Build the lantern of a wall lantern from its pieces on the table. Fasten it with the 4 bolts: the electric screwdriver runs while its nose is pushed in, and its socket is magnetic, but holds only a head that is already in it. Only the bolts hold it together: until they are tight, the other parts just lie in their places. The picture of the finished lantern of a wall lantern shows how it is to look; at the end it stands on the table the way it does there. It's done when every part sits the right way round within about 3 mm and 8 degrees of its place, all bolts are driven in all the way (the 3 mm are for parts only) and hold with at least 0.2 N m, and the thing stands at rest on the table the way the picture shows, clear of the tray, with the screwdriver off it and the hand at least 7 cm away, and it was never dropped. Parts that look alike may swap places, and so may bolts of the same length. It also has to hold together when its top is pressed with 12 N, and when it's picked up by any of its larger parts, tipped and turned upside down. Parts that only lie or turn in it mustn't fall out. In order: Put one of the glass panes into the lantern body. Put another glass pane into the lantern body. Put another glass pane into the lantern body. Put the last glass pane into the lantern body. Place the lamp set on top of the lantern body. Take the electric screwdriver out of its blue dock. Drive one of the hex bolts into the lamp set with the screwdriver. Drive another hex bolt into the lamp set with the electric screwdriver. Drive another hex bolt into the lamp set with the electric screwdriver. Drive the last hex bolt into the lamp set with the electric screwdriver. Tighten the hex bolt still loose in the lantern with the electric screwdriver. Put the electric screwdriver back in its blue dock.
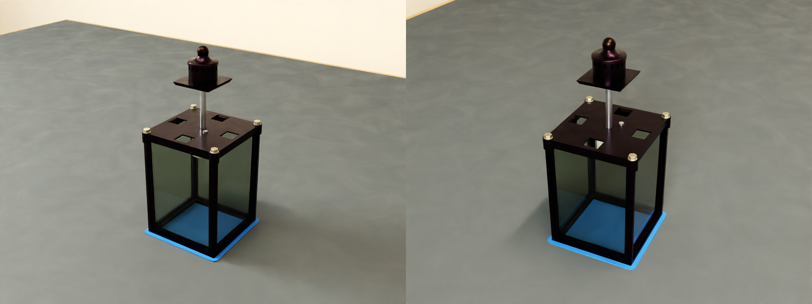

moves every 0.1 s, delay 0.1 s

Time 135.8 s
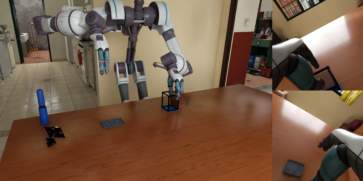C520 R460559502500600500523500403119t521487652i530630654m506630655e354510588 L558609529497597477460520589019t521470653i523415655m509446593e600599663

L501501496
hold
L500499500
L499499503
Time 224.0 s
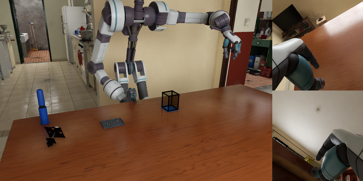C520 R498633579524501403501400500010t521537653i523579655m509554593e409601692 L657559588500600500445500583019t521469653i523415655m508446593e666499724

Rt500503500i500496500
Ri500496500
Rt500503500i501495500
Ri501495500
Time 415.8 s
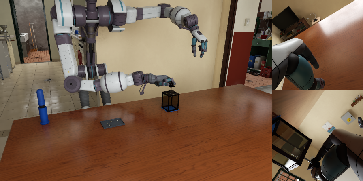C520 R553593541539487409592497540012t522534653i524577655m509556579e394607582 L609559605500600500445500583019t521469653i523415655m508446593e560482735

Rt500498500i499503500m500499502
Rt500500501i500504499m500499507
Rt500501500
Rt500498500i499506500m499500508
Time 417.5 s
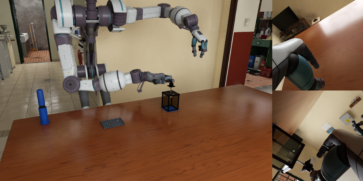C520 R549592551539488409592497540026t521526653i522590655m508554593e390609586 L609559605500600500445500583019t521469653i523415655m508446593e560482735

R498499506
hold
hold
R500500500
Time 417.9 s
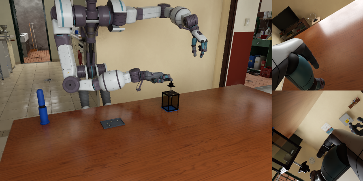C520 R547591554539487409592497540026t521526653i522590655m508554593e389609588 L609559605500600500445500583019t521469653i523415655m508446593e560482735

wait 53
Rt500496501i500506501m500500505
Rt500484502i502515502m499502523
Rt500473501i505527501m498527550
Rt501470499i507532498m500567554
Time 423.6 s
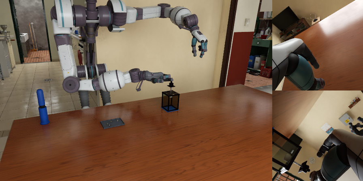C520 R547591554539487409592497540033t521521654i523596656m508553600e389609588 L609559605500600500445500583019t521469653i523415655m508446593e560482735

Rt501478498i507523498m501565537
Rt500485497i507512498m502545511
Ri505504499m502522500
hold
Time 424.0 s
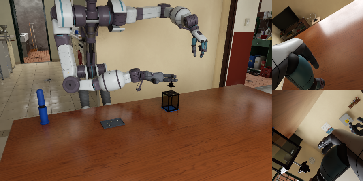C520 R547591554539487409592497540114t522490653i531628654m508620655e389609588 L609559605500600500445500583019t521469653i523415655m508446593e560482735

hold
Ri500501500
hold
hold
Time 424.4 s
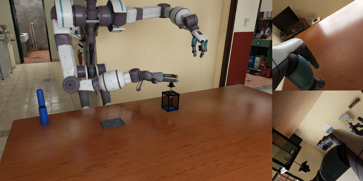C520 R547591554539487409592497540119t521486652i534630654m509630654e389609588 L609559605500600500445500583019t521469653i523415655m508446593e560482735

hold
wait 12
R498498499503500500500t500503501i500497501m500496500
R492495495509501502500t500506501i500494501m500493500
R485491491515502505500t500509501i500491501m500490500
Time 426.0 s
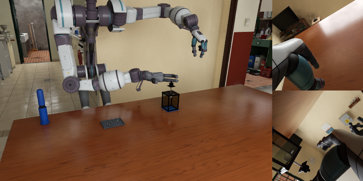C520 R547591554539488409592496540119t522487652i534629654m509630654e389609588 L609559605500600500445500583019t521469653i523415655m508446593e560482735

R479489487520502507500t500510500i500490500m500489500e492494477
R473488484524502507500t500510500i500490499m500489500
R467488480526503508500t500511500i500490500m500489500
R462488479528503508500t500511500i500490500m500489500
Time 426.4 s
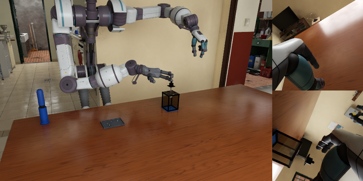C520 R539588549537515408593494536097t522499653i534616655m509617654e386608581 L609559606500600500445500583019t521469653i523415655m508446593e560482735

R457486478527503507500t500511500i500489500m500489500
R453486478526503506500t500511500i500489500m500489500e482490472
R451486477525504506500t500511500i500489500m500489500
R450488476523504506500t500510500i500495500m500495500
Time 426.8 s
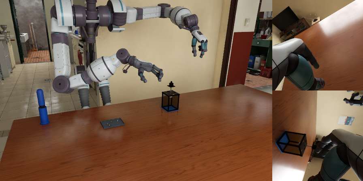C520 R522585541531550419595492531071t522512653i534603655m509603654e379604570 L609559605500600500445500583019t521469653i523415655m508446593e560482735

R450489477522504505500t500502500i500495500m500495500
R449491477520504504500t500502500i500497500
R450491477519504503500t500499500i500499500m500499500
R449492477517505503500t500505500i500497500m500498500
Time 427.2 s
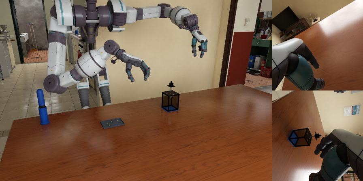C520 R502581533524573436596490525056t522519653i534596655m509596654e369601561 L609559605500600500445500583019t521469653i523415655m508446593e560482735

R449492477516505503500t500510499i499495499m500495499
R448493477515505502500t500512499i499494499m500494499
R448494477514505501500t500498500i500501500m500501500
R448495478514505501500
